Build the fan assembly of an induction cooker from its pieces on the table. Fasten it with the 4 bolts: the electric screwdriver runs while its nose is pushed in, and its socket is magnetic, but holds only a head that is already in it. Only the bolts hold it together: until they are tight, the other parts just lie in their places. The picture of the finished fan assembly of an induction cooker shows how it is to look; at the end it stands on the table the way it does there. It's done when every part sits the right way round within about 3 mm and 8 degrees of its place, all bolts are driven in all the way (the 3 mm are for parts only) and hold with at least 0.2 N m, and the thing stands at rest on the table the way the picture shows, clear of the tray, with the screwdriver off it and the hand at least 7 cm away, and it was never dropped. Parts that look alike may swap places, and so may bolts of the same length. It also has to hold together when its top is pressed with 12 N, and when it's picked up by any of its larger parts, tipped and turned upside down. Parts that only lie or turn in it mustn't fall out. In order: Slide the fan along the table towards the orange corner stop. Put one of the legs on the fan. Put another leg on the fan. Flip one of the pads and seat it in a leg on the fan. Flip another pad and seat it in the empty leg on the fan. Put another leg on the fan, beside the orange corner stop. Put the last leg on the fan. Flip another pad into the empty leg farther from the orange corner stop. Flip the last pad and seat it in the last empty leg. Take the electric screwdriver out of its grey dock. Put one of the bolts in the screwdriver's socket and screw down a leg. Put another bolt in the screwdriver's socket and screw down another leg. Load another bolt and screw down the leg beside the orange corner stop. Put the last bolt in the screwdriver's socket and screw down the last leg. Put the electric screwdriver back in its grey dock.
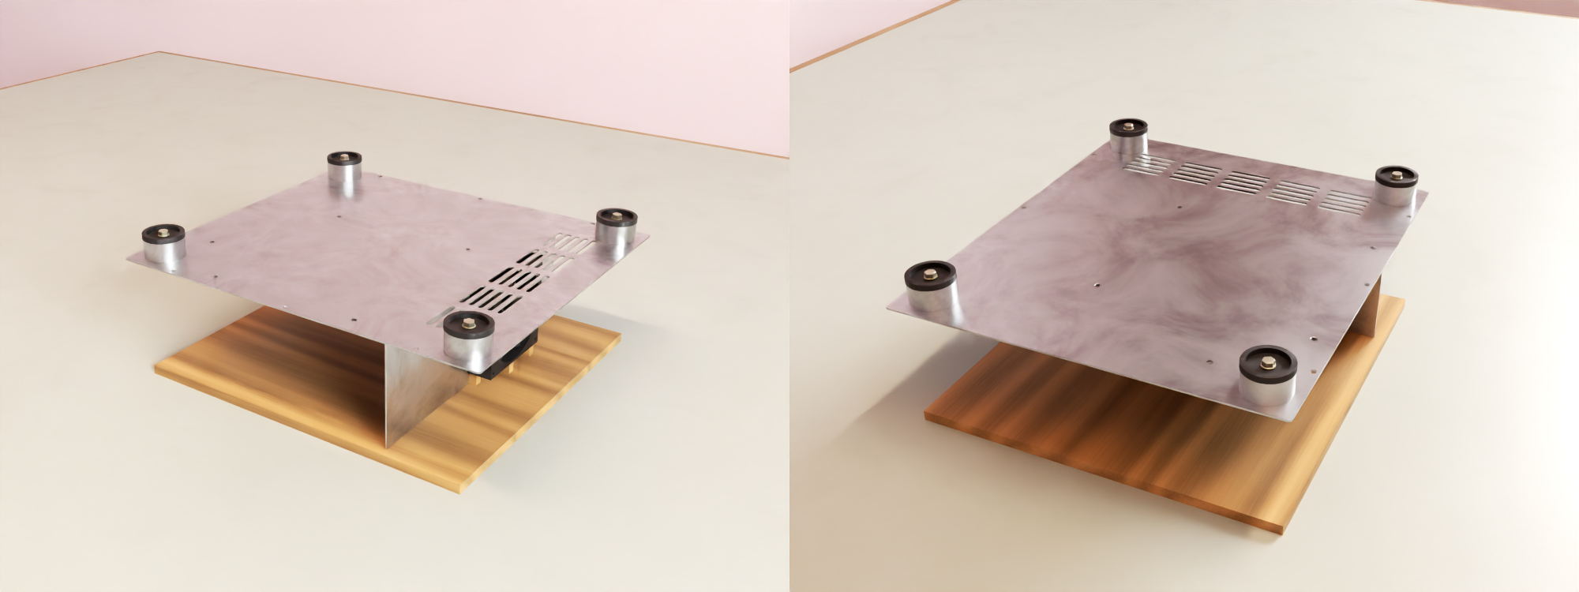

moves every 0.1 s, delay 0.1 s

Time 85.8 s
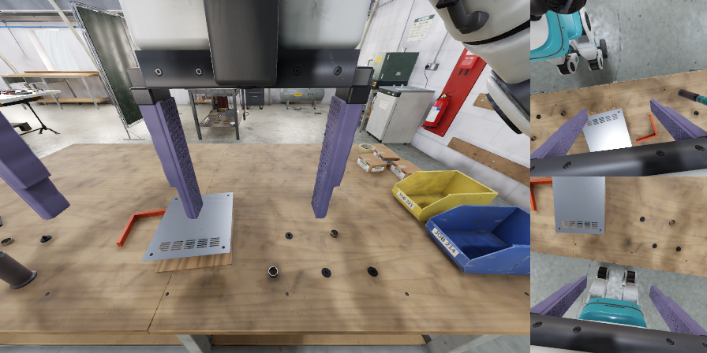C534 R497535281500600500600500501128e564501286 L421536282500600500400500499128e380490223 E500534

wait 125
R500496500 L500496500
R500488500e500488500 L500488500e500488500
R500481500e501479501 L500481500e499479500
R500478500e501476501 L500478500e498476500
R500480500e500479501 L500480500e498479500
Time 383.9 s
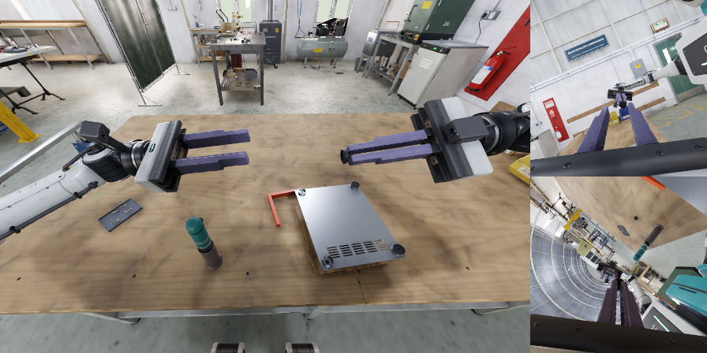C545 R533545307401517499510549414008e635535241 L492542308599483497501525403038e376561255 E500545

R452496501499501511500 Le499503501
R456496501500501507500e489501527
R462499501 Le500503500
R471500500500500501500
R480502501 L500501500
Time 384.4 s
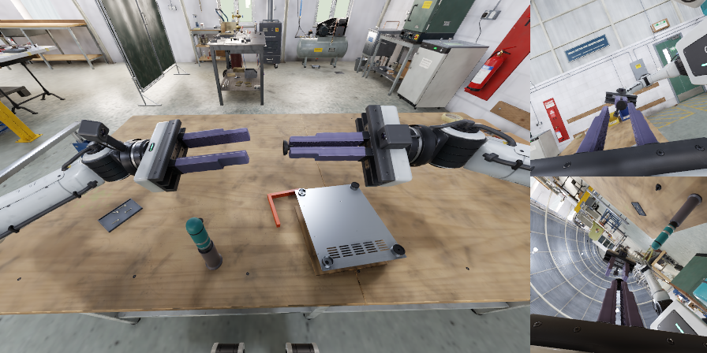C545 R508541307400501499501550414008e630536255 L492540308599483497501525403038e375560255 E500545

R488500501e495497509
R493500500
R498500500500501500500
R500501501
hold
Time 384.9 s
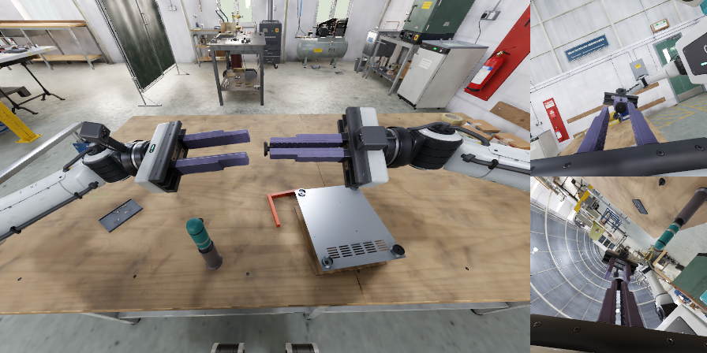C545 R501542307400500499501550413008e627536260 L492541308599483497501525403038e376561255 E500545

R500500500
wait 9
L501500500
L503501500
L507501499
L511501497
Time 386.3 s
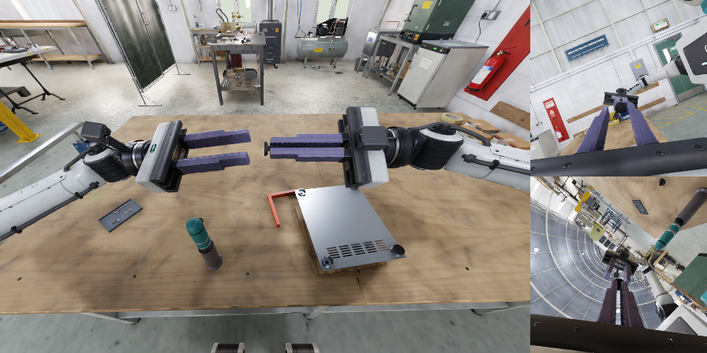C545 R502542307400500499501550413008e627536260 L493541308599483497501525403038e376561255 E500545

L513501497
L511501499
L509500500
L507500500
L505500500
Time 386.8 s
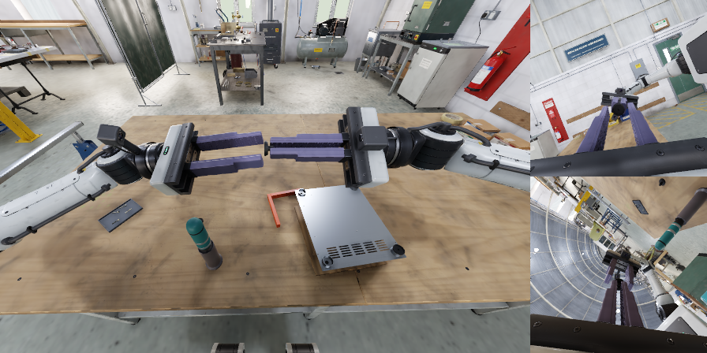C545 R502542307400500499501550413008e627536260 L499542307599483497501525403038e378563258 E500545

L503499500
L502499500
hold
hold
hold
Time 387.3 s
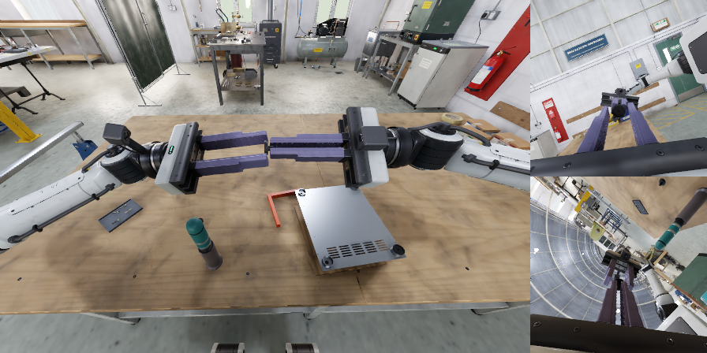C545 R502542307400500499501550413008e627536260 L500541307599483497501525403038e379563259 E500545

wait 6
L500500500500500500495
hold
L500500500500500500495
L500500500500500500495
hold
L500500500500500500495
hold
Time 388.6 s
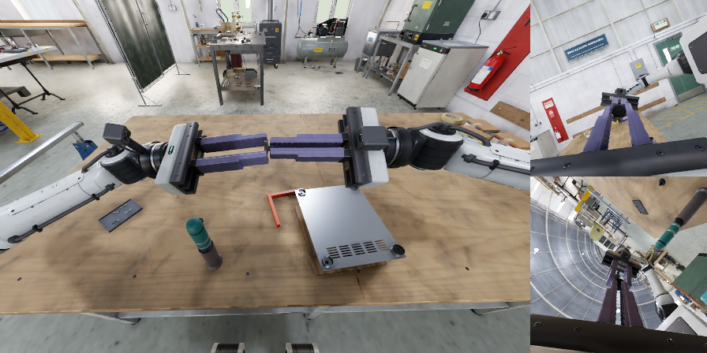C545 R502542307400500499501550413008e627536260 L500542307599483497501525403028e379563259 E500545

L500500500500500500495
hold
L500500500500500500495
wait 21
R500500500500500500516
hold
hold
hold
hold
hold
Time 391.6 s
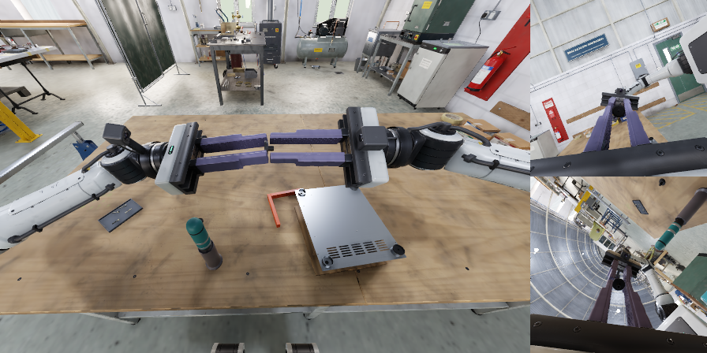C545 R502542307400500499501550413024e627536260 L500542307599483497501525403025e379563259 E500545

hold
R502500500 L498500500
R506500500 L494501500
R512500501 L487504499500500501500
R517500501 L482507497500500503500
R525502500500500495500 L490515494500500509500
R533505500500500490500 L503523492500501514500
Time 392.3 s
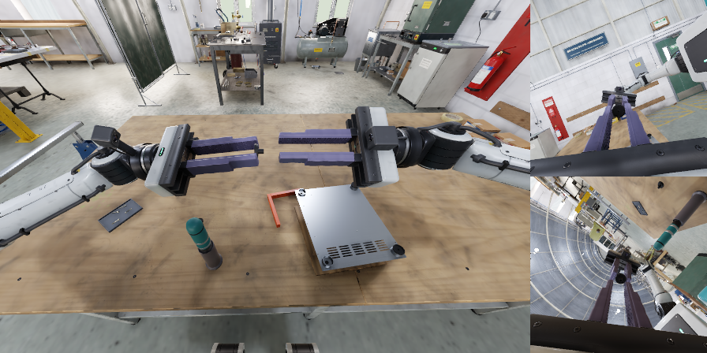C545 R506542307400500500500550413024e629536256 L495543307599485497501525403025e376561255 E500545

R533506499500499486500 L510525492500501517500
R527508499500499483500 L512525493500500518500
R524509498500500482500 L513524494500500517500
R524508498500500482500 L514523493500500517500
R525509498500500482500 L514523494500500518500e506476518
